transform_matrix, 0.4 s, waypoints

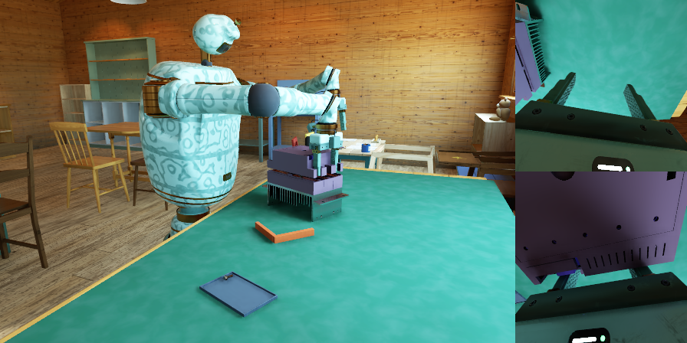R 501 42 160, 1 -1 -100, 44 90 0, 71. L 454 383 254, 17 -8 -98, 42 91 0, 85. Base. Camera 800 -1144 445, -41 88 -23, 91 41 -1
right matrix: -0.900 0.436 0.008 0.501 0.436 0.900 -0.007 0.042 -0.010 -0.003 -1.000 0.160; gripper: 0.071
left matrix: -0.893 0.417 0.171 0.454 0.409 0.909 -0.080 0.383 -0.189 -0.002 -0.982 0.254; gripper: 0.085
base: 0.000 0.000 0.000

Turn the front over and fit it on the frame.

right matrix: -0.900 0.435 0.002 0.502 0.435 0.900 -0.003 0.042 -0.003 -0.002 -1.000 0.149; gripper: 0.061
left matrix: -0.893 0.417 0.171 0.453 0.409 0.909 -0.080 0.383 -0.189 -0.002 -0.982 0.254
